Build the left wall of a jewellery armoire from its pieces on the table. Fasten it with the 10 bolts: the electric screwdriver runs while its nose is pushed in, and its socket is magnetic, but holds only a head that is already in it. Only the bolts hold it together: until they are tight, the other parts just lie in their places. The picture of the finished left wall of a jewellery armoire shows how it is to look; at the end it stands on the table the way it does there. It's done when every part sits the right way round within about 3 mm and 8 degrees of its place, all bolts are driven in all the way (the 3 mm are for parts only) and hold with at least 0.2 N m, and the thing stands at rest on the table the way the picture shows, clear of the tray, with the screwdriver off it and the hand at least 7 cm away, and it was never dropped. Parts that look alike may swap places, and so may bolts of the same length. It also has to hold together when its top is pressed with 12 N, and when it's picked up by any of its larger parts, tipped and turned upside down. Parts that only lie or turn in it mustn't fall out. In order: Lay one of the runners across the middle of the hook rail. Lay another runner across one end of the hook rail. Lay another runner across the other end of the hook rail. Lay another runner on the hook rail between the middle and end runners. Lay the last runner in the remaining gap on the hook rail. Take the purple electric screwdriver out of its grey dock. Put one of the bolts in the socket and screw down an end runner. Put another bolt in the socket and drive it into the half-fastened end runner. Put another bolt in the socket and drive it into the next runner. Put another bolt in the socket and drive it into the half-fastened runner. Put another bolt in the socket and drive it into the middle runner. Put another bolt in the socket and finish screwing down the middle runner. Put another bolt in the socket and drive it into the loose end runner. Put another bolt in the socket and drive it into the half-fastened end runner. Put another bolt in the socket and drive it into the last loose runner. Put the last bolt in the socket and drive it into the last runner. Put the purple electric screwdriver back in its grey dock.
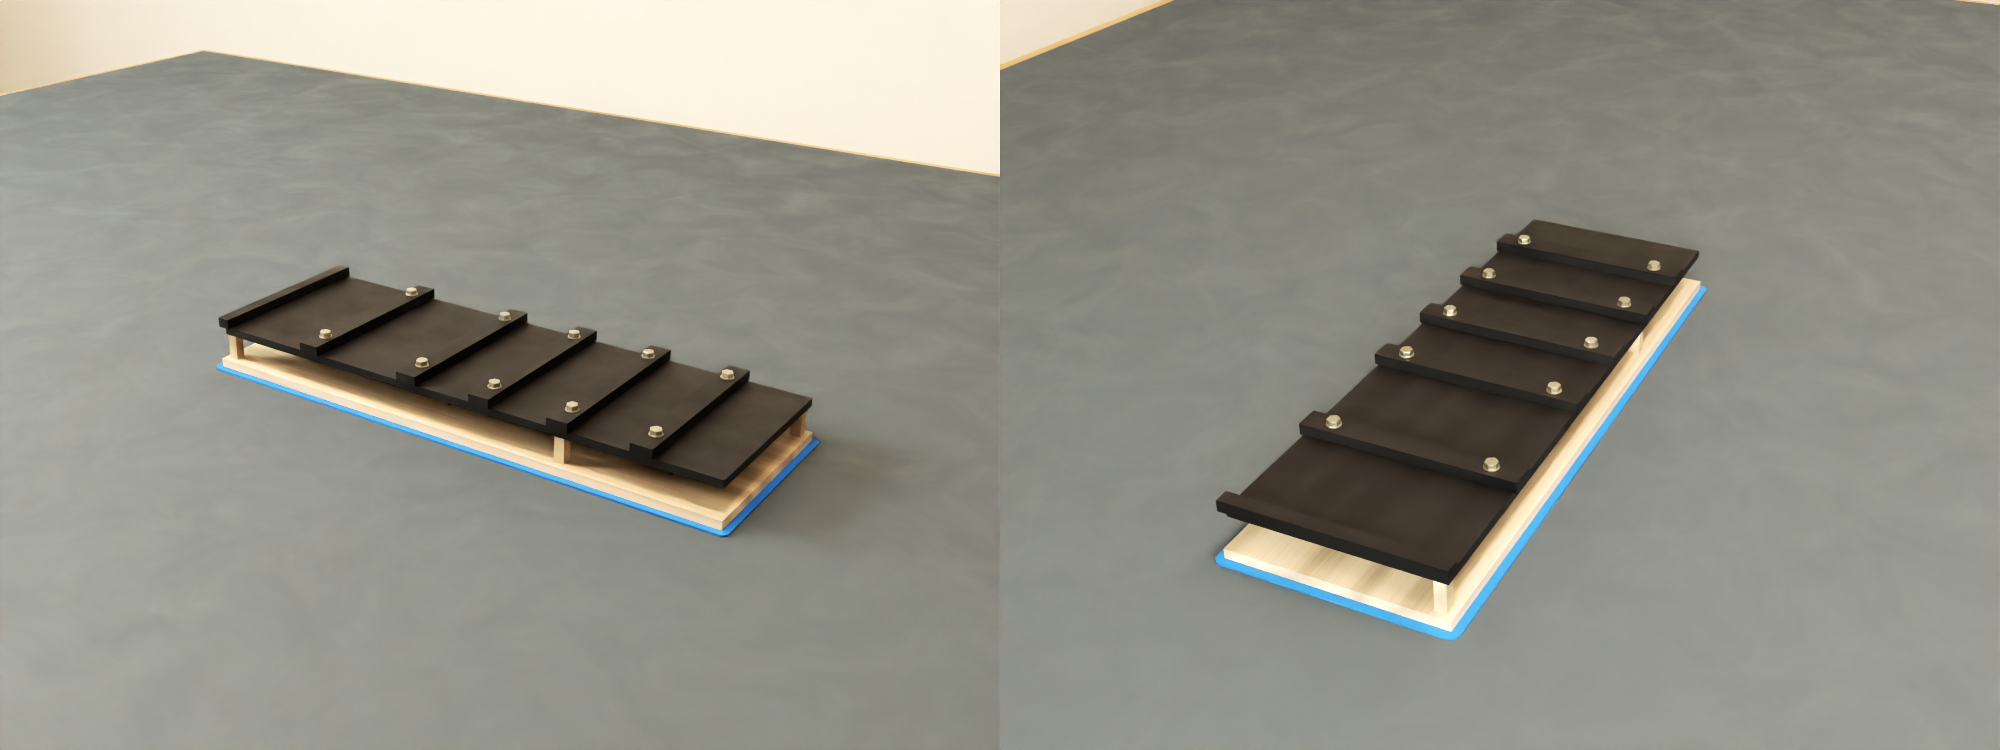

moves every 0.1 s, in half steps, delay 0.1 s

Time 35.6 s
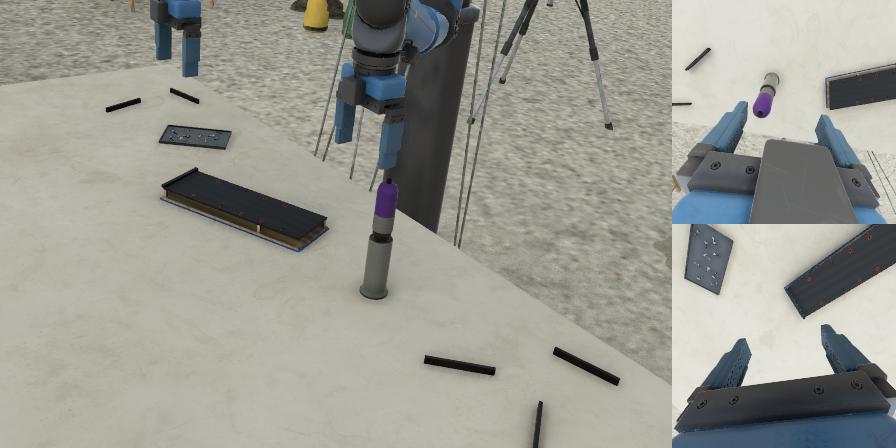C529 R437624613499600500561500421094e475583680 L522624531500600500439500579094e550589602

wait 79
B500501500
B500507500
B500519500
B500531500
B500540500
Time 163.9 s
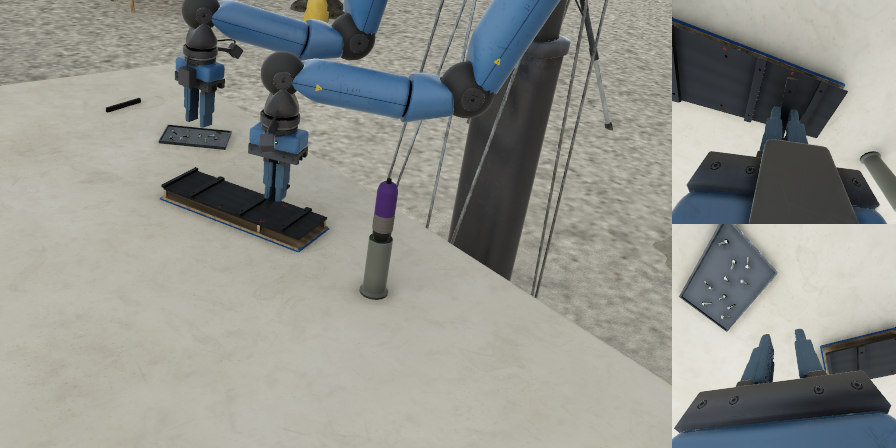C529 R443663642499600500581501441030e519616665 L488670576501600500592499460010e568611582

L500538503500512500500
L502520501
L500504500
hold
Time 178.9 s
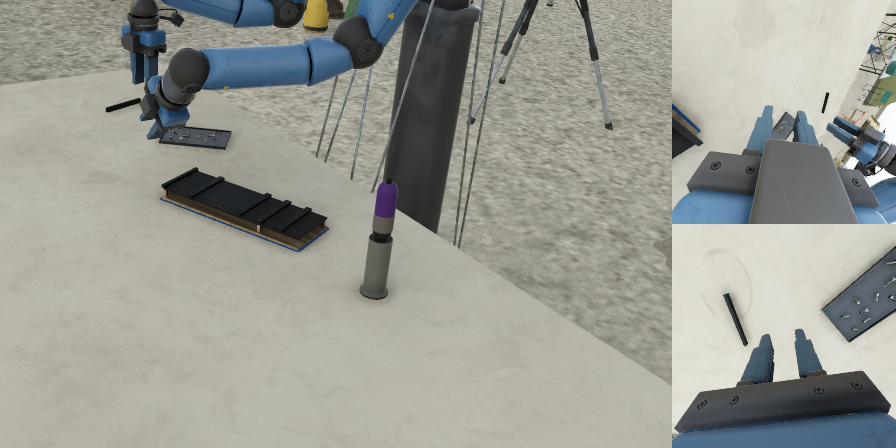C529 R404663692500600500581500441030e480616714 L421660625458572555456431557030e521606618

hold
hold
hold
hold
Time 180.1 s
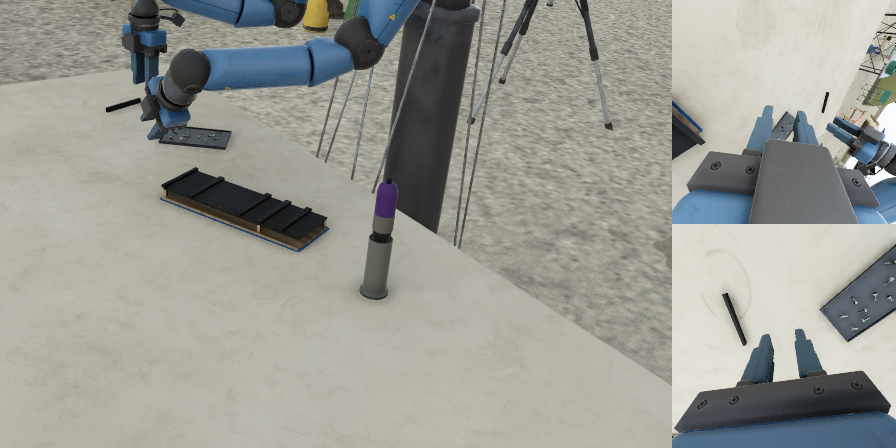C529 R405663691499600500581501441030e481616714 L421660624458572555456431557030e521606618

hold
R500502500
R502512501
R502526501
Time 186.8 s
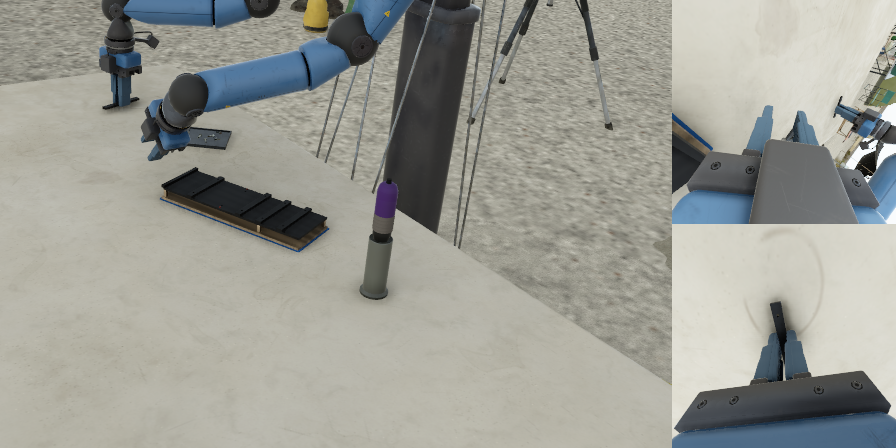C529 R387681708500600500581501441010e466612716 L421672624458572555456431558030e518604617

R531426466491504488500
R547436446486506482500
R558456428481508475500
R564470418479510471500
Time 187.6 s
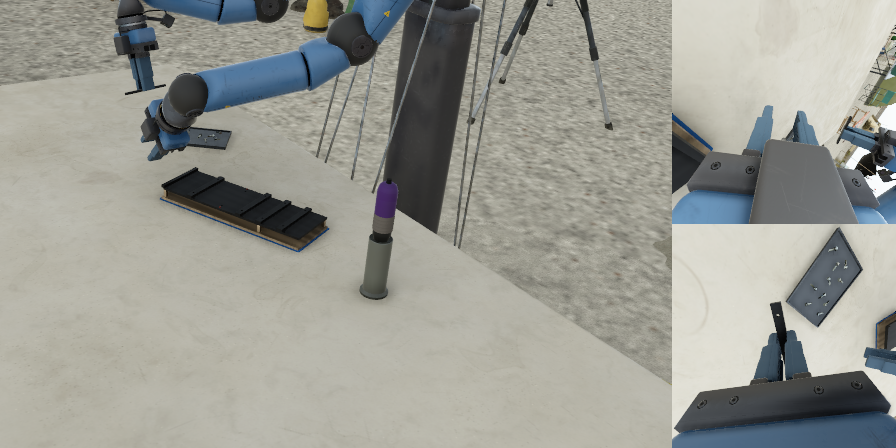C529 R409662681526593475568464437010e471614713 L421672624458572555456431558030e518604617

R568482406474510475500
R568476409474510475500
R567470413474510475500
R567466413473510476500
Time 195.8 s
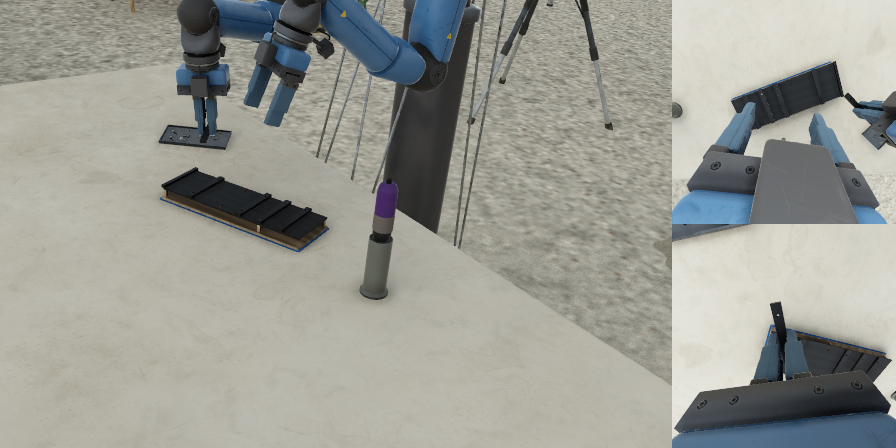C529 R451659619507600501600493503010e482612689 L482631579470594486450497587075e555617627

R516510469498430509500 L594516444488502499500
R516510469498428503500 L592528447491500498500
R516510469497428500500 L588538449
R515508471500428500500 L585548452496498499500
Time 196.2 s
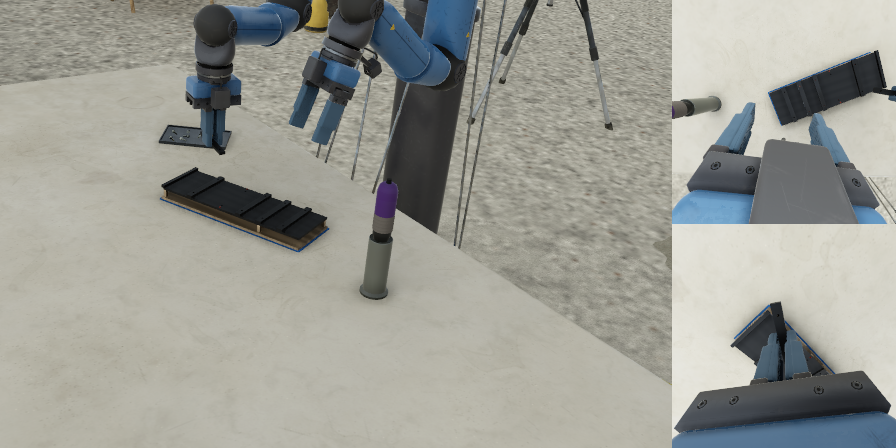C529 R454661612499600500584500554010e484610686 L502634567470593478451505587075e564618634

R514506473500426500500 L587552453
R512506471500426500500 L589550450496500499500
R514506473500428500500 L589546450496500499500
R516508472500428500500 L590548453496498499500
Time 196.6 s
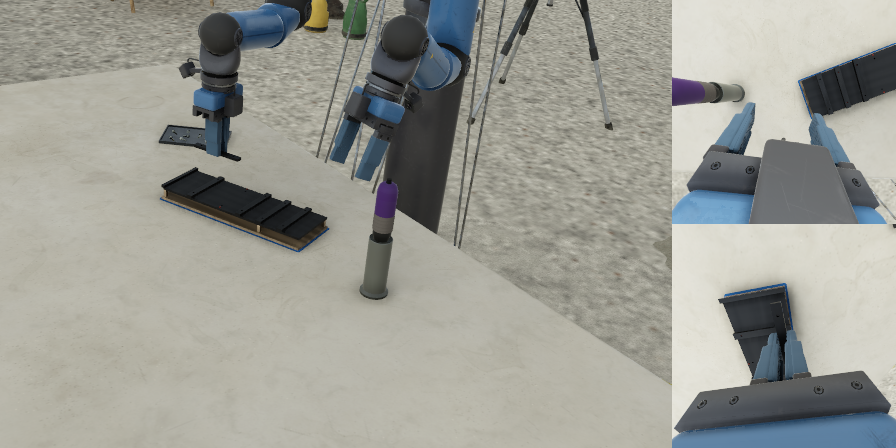C529 R457663606499600500542500591010e484608681 L521644556470592476451507587075e566617640

R518508471498428499500 L590548453
R519508472498428499500 L590548449
R518508471500428500500 L587538441498502499500
R516512469500428500500 L580526436501504498500
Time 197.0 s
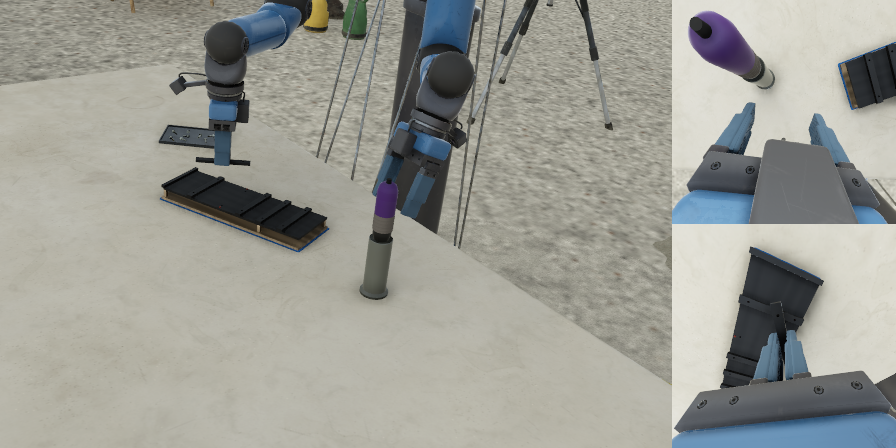C529 R461665600499600500488500599010e484606676 L541655546470592475450508586075e563618638

R516512469500428500500 L545496441506508499500
R515510474500426500500 L486458456511514499500
R515510474498428499500 L450442474512516497500
R512516474498434499500 L450452489508512499500
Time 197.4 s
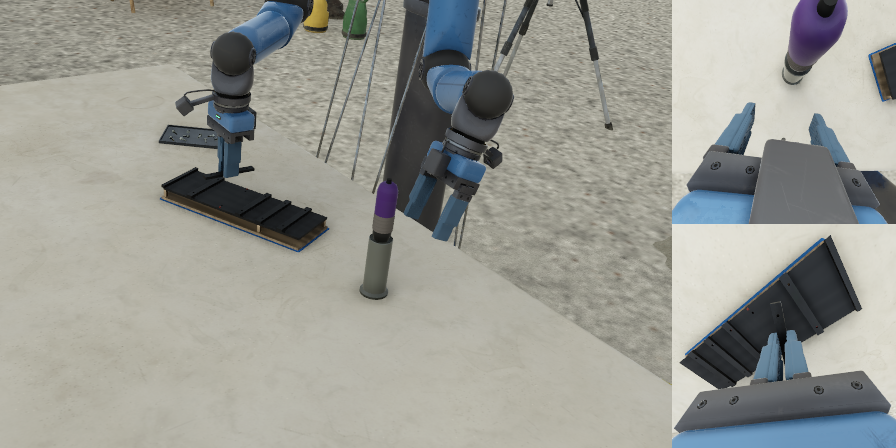C529 R465667593499600500438499578010e485602670 L549654534469593481456504590075e564617623

R509526479500452500500 L467470497506506499500
R506534489499474502500
R504528498497490500500 L497496500
R501512498
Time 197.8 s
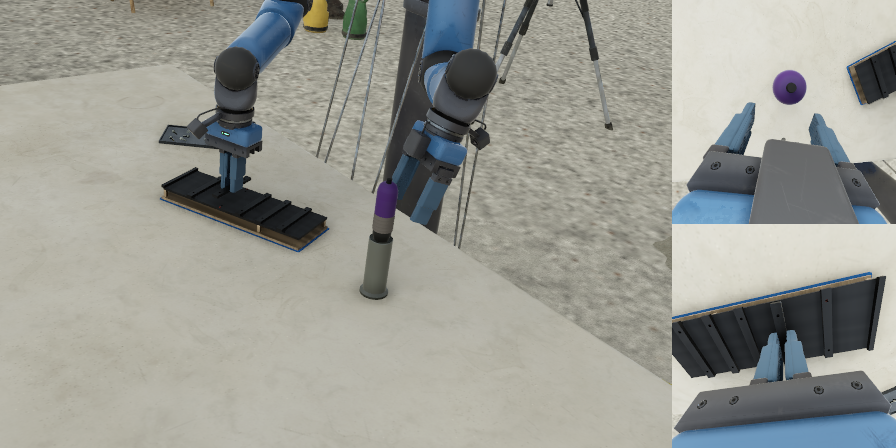C529 R467673589499600500414499550010e485599665 L541647532469594487461500592075e562616616

R500502500500500500500
hold
hold
hold
hold
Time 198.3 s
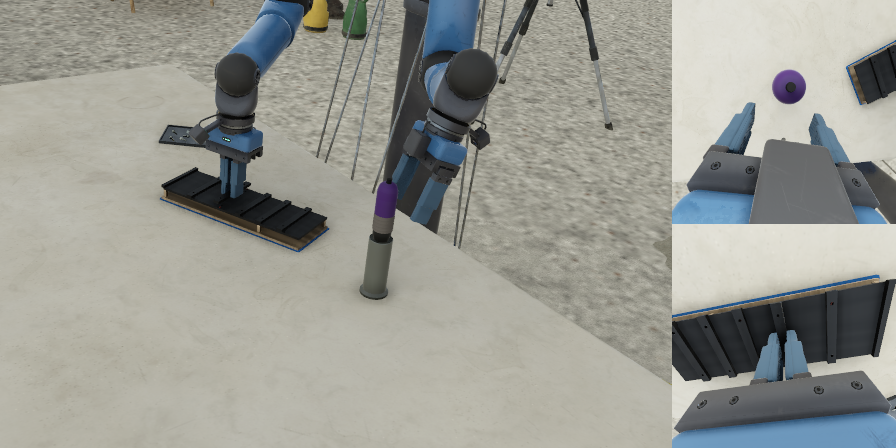C529 R467675589499600500413500549010e485599665 L541647532469594487461500592075e562616616

hold
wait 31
R502502501
R504502501
R506504499
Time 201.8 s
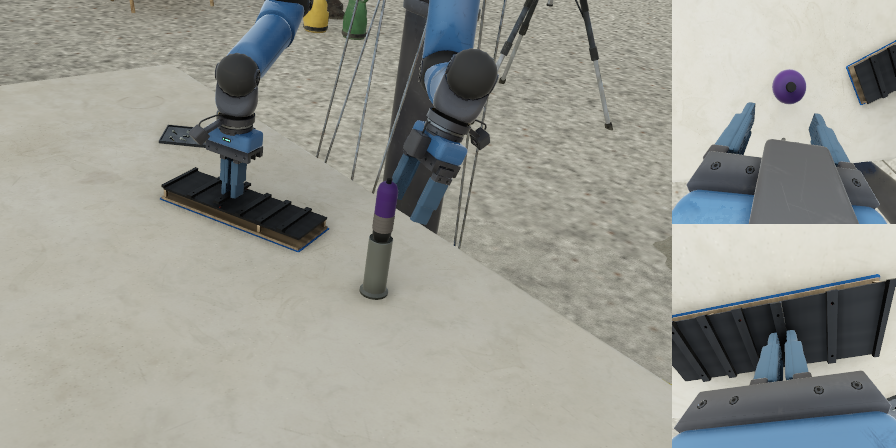C529 R467675589499600500413500550010e485599665 L541647532469594487461500592075e562616616

R503506500
R502506501
R500508500
hold
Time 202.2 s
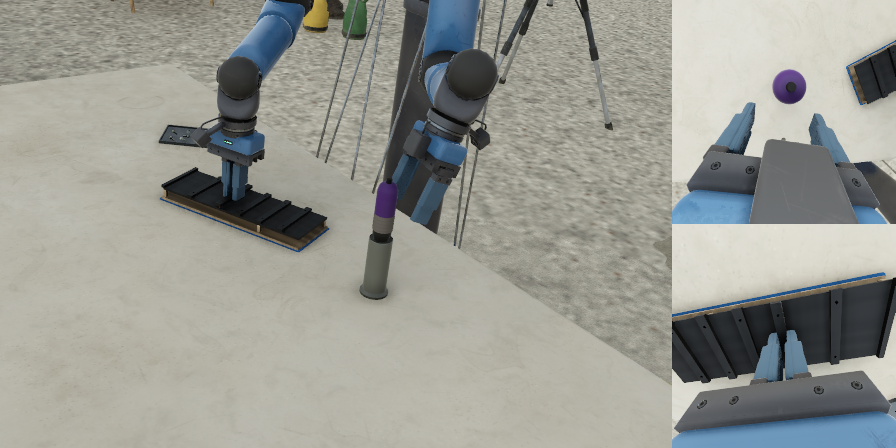C529 R468677589499600500413500550010e485599665 L541647532469594487461500592075e562616616

R500502497
R500502500
hold
R502500501
R502502501
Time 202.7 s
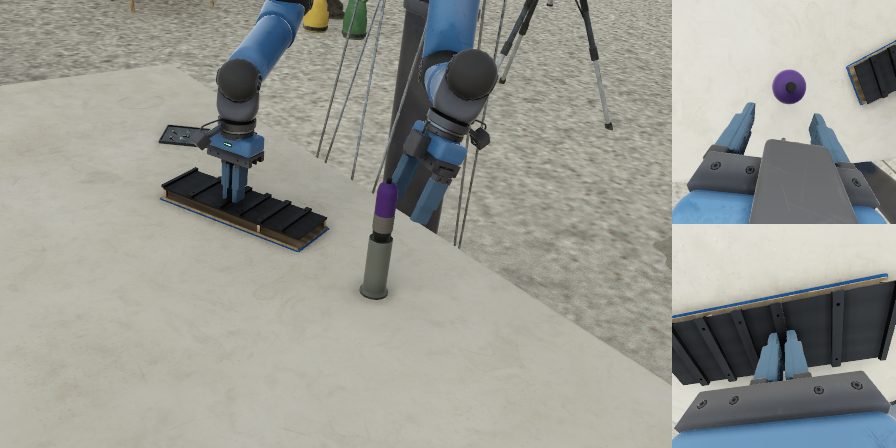C529 R468677588499600500413500550010e485598664 L541647532469594487461500592075e562616616

hold
hold
R499502502
hold
hold
L500500500
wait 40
R499502502500498500514
R499502502500498500512
hold
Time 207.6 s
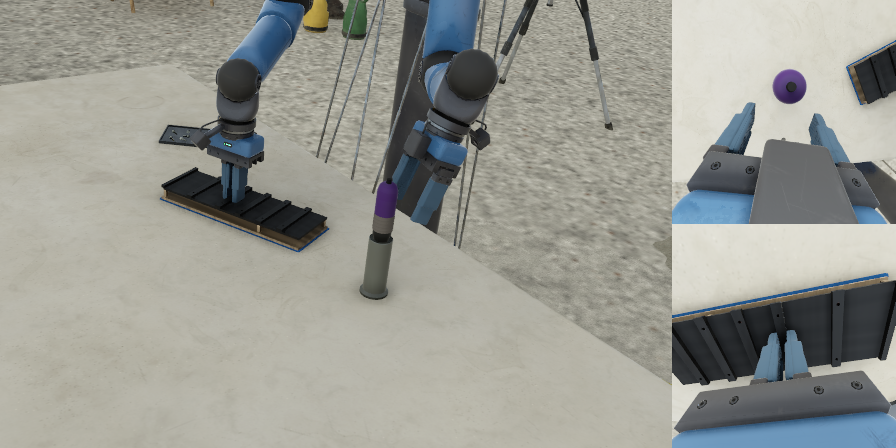C529 R468677588500600500413500549010e485598664 L542647532469594487461500592075e562616616

R500502500
R503496500
R502476501500502500500
R497456508500508500508
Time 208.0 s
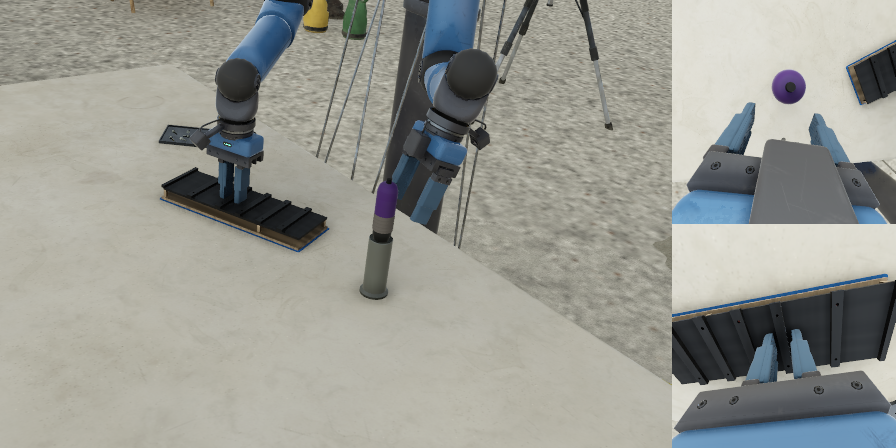C529 R468677589500600500413500549022e485598664 L541647532469594487461500592075e562616616

R486452525500532500500
R478462541500556500500
R474480553500568500500
R475498559500574500500
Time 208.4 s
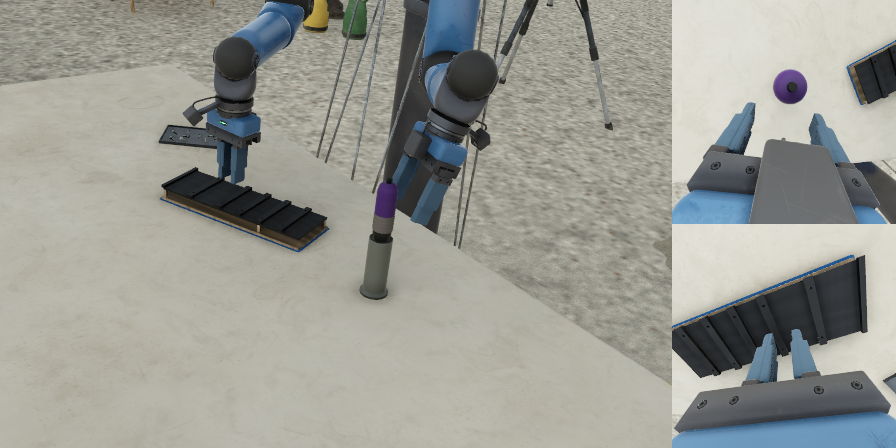C529 R465668593500600499426500567027e485603671 L542647532469594487461500592075e562616616

R475506559502576501500
R474508556502576501500
R474508556500576500500
R474510556501574498500
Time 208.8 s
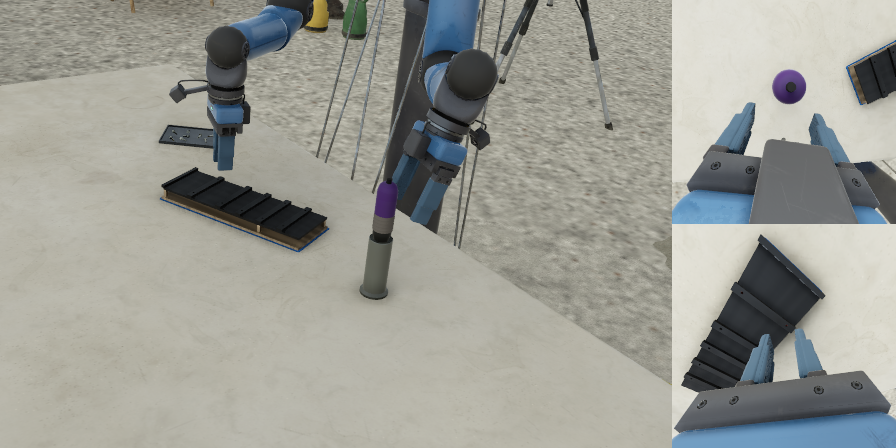C529 R460668606499600499474500597030e485609682 L541647532469594487461500592075e562616616

R474508556501574498500
R477508556500574500500
R477508553502574501500
R476506554502576501500
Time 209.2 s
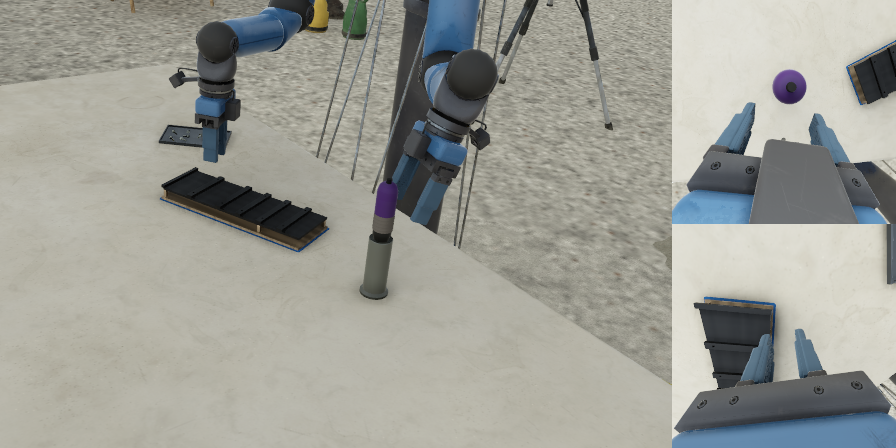C529 R454670618500600499530501595030e486613692 L541647532469594487461500592075e562616616

R476506554500576500500
R474506556500574500500
R476508557500574500500
R478508558500574500500
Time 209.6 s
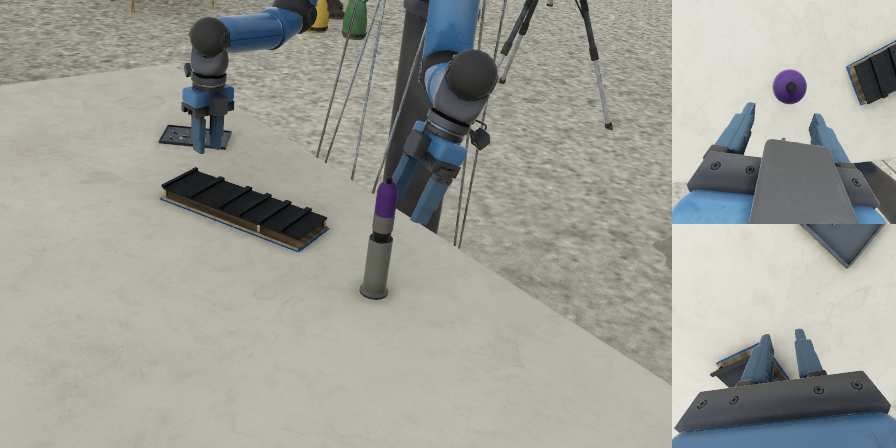C529 R449672630499600500577501563030e487615701 L542647532469594487461500592075e562616616

R475510559502574501500
R475510559503576500500
R476508557500576500500
R474504556500574500500
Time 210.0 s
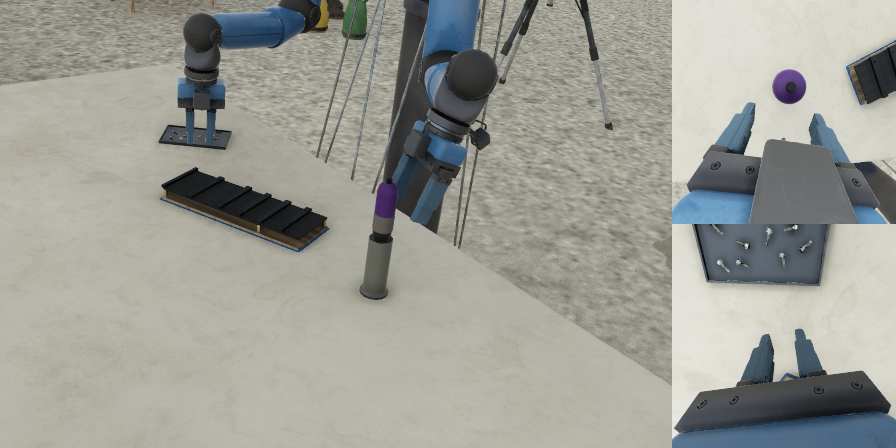C529 R443674643499600500599501511030e489617708 L542647532469594487461500592075e562616616

R474504556500574500500
R473504555500574500500
R474506556502572501500
R476506554502568501500
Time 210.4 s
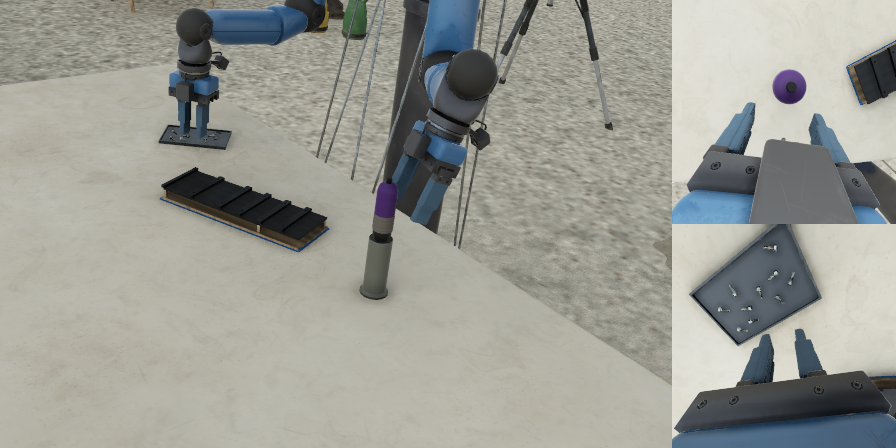C529 R438675656500600500590500455030e492617714 L541647532469594487461500592075e562616616

R484506543500554500500
R491504528500538500500
R496502515502518501500
hold
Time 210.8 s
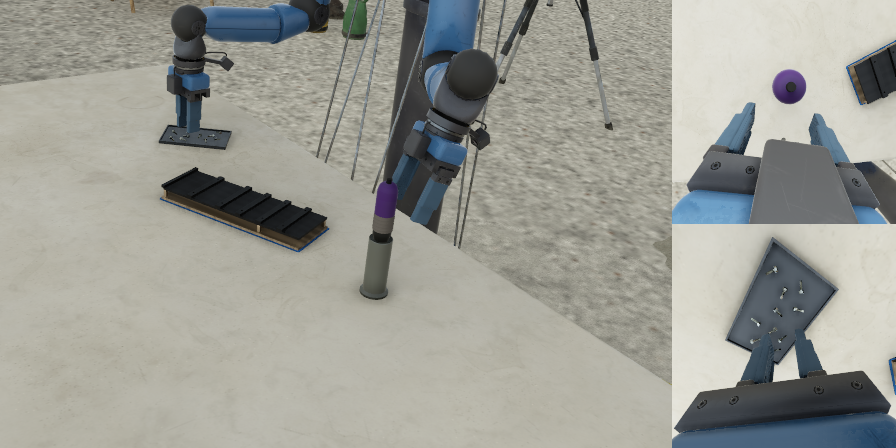C529 R434676665500600500564500423030e495618717 L541647532469594487461500592075e562616616

R500500500500500500500
hold
hold
R500498500
R500490500e498492499 L500490500e500492503
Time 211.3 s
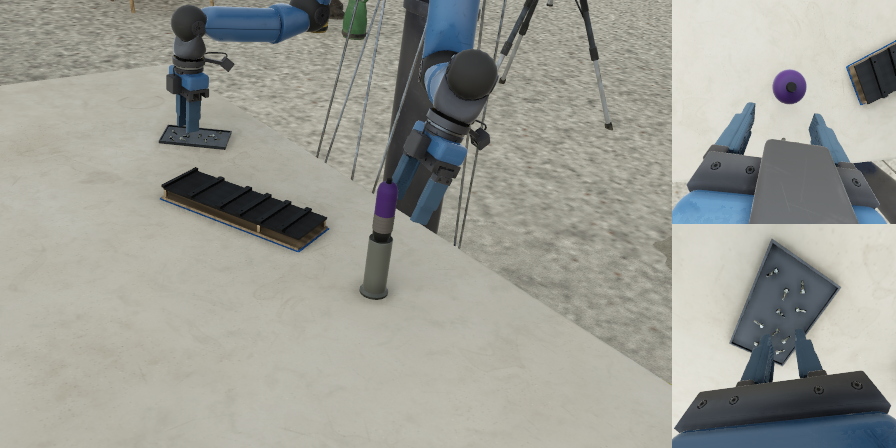C529 R434676666499600500562501422030e495618717 L541647532469594487461500592075e562616616

R500476500e498476499 L500476500e500476503
R500462500e498460499 L500462500e500460503
R500450500e498448499 L502450501e500450503
R500444500e498442499 L502444501e500442503
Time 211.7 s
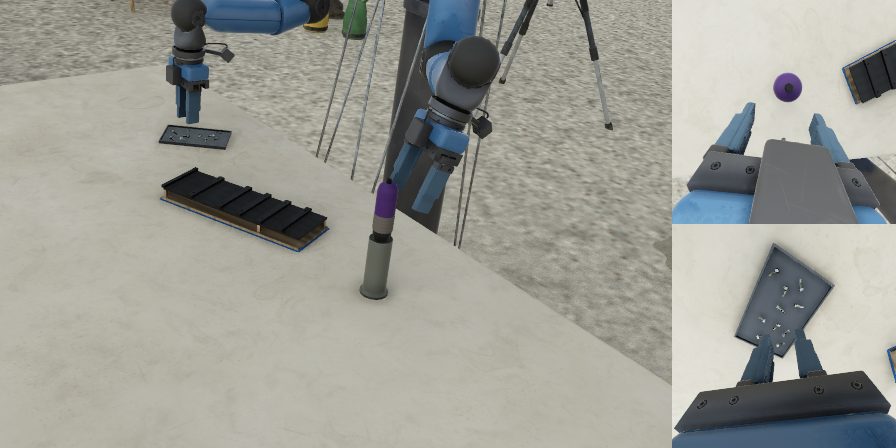C529 R434670666499600500562501422030e495613717 L541640532469594487461500592075e562611616

R500442500e500436500 L500442500e500436503
R500444500e500434500 L500444500e500434503
R502452501e500434500 L500450500e501436506
R502464501e500442500 L500462500e499444507
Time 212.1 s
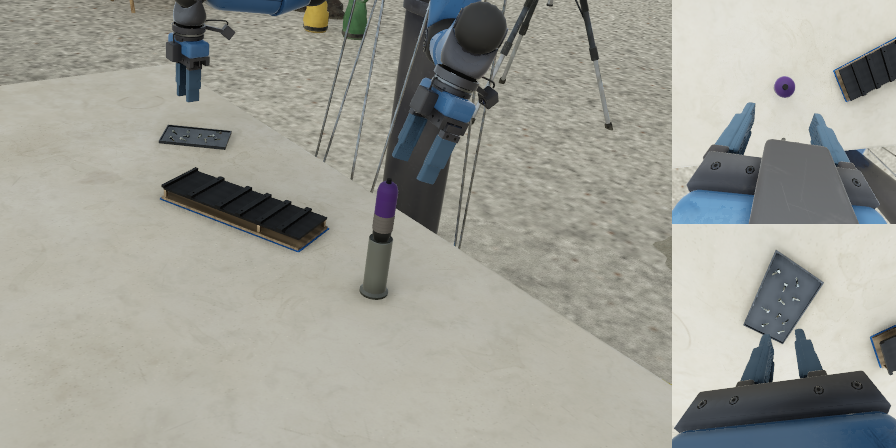C529 R434657665499600500562501422030e495603717 L542628532469594487461500592075e562601615

R500480500e500458500 L500478500e499458507
hold
L500500500
hold
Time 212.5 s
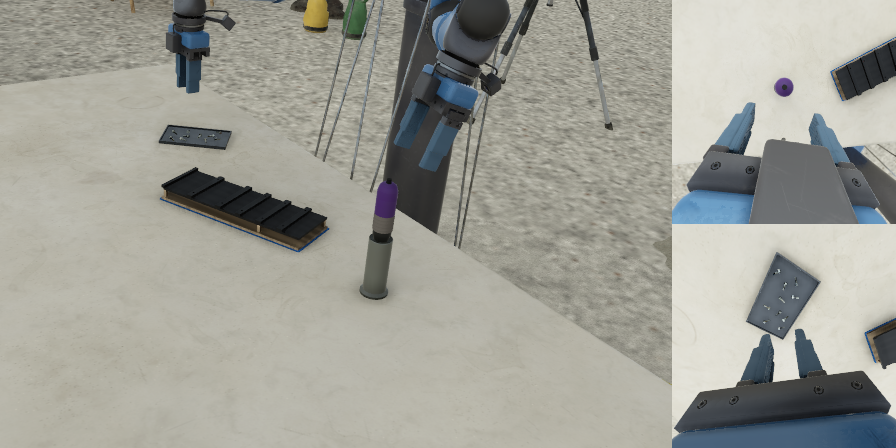C529 R434654666499600500562501422030e495594717 L542624532469594487461500592075e562593616

hold
hold
hold
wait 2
R500502500 L502502501
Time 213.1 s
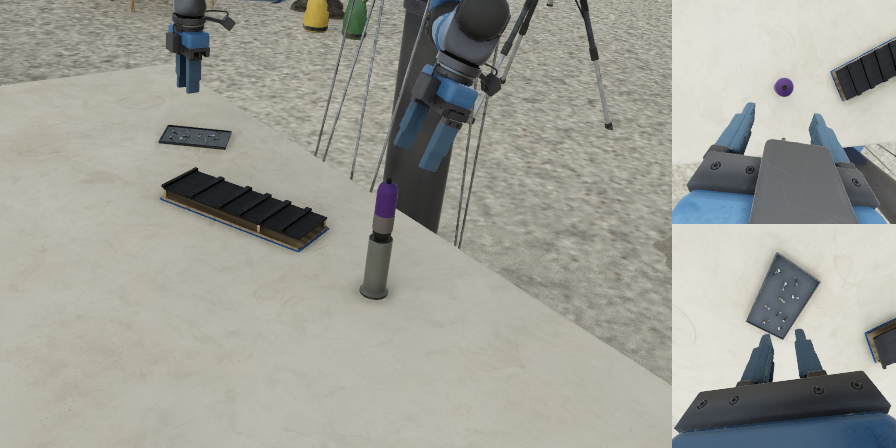C529 R434653666499600500562501422030e495595717 L542624532469594487461500592075e562593616

R502520501 L510514503
R503542502 L522528504
R504550501 L520546503499502502500
R503546500 L512560501
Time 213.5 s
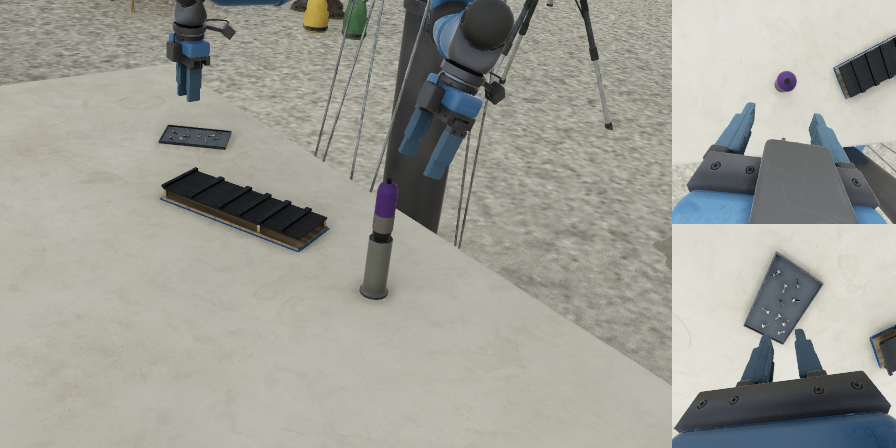C529 R434660666500600500562501422030e495595717 L544628533469594487462500592075e563593617

R500528500500500500500 L492546497
L476522492
L479508491
hold
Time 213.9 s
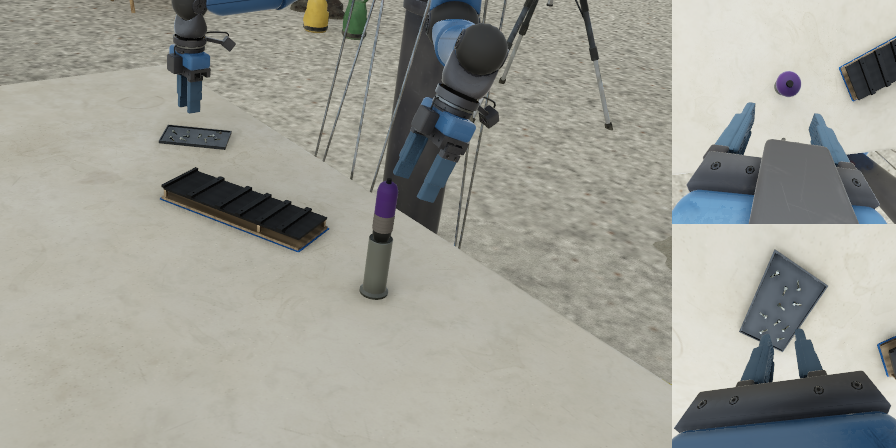C529 R434665666500600500562501422030e494595717 L542637532468594487463500593075e563594618

L499498502
hold
hold
hold
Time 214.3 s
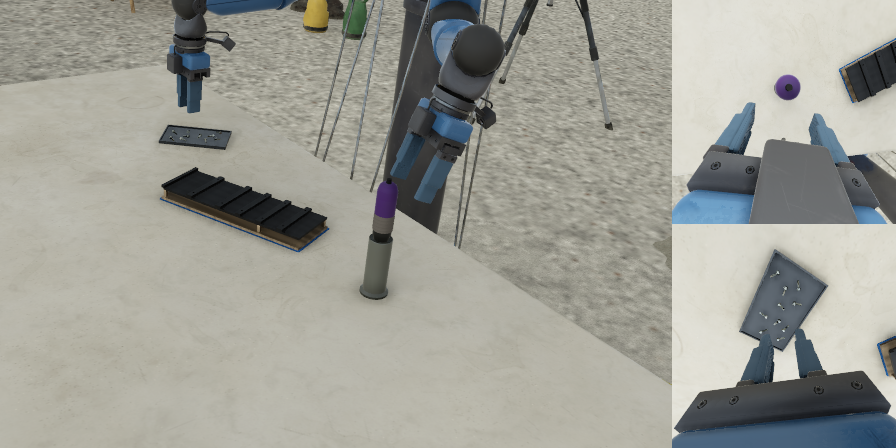C529 R434665666500600500562501422030e494595717 L542637532468594487462500593075e563594618

hold
L497504498500500500485
L488518493
L477530490
L470540487
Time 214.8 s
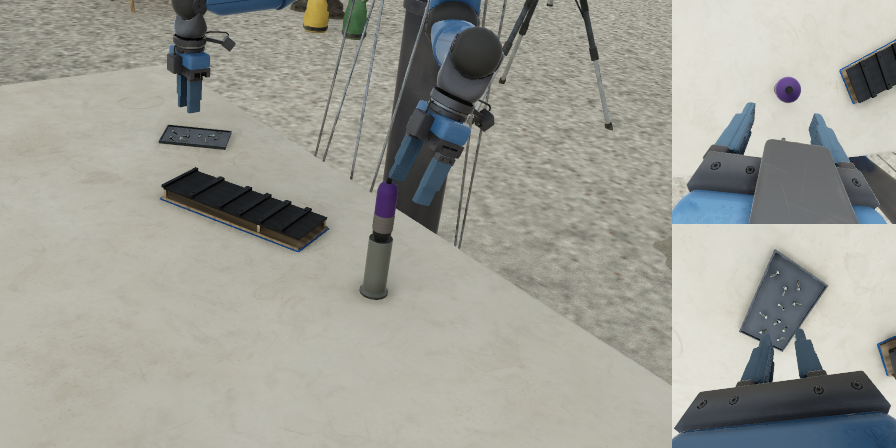C529 R434665666500600500562501422030e494595717 L540639531468594487462500593075e562594618

L468542486
L473534489
L478524493
L482518494
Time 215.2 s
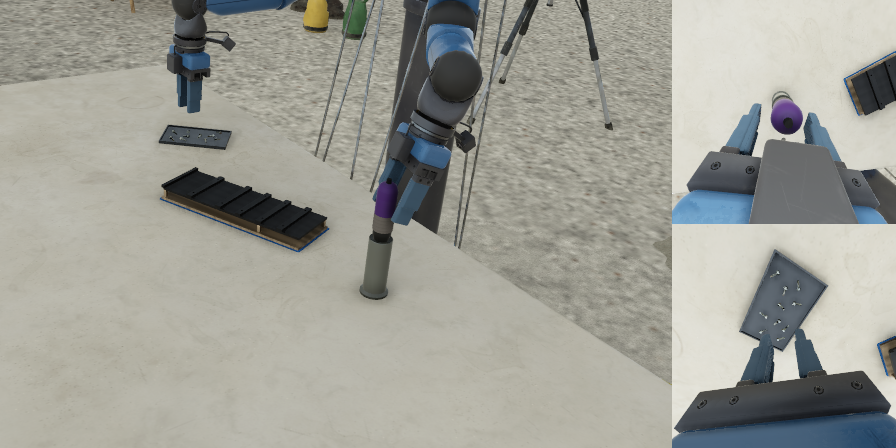C529 R434665666500600500562501422030e495595717 L534647528468594487463500593060e561593615

L484514495
hold
L498502499
L500500500500500500460
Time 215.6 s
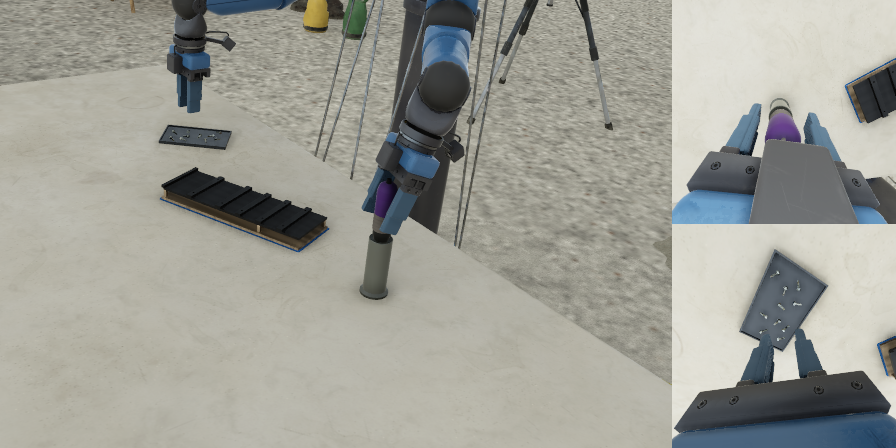C529 R434665666500600500562501422030e494595717 L531650527468594487463500593060e560593614

L500500500500500500460
L500498500500500500460
hold
L500500500500500500460
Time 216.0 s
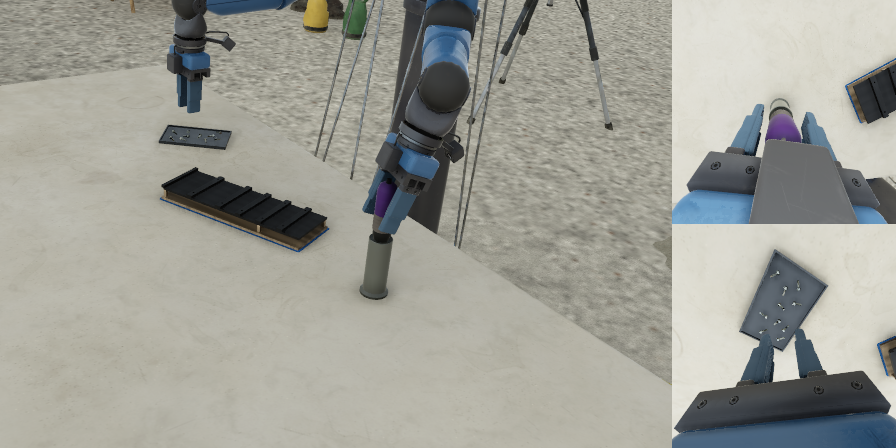C529 R434665666500600500562501422030e494595717 L531651527468594487463500593046e560593614

L500500500500500500490
L500500500500500500490
L500500500500500500490
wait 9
L500494500
L502472501
L502448501
